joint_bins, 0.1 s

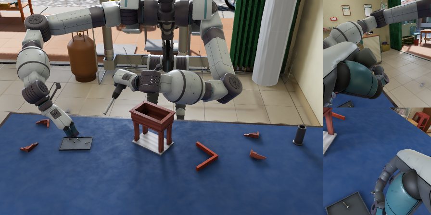R joints 110 68 -100 89 122 -51 -34, 699 -390 861, -24 18 -95, 71 70 -5, 0, tips 25 50 133, 29 66 135, 9 56 79. L joints 86 15 -54 90 117 -84 -30, 563 -165 1043, -56 -20 -80, 21 91 -37, 0, tips 48 -80 126, 30 -52 80, 8 -50 80. Torso joints 435. Base. Camera 1868 103 1803, -83 -6 -55, -7 100 0

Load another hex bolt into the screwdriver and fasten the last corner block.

128 124 130 123 133 122 127 0 128 128 128 128 128 128 128 128 128 128 128 128 128 128 128 128 0 128 128 128 128 128 128 128 128 128 128 128 128 128
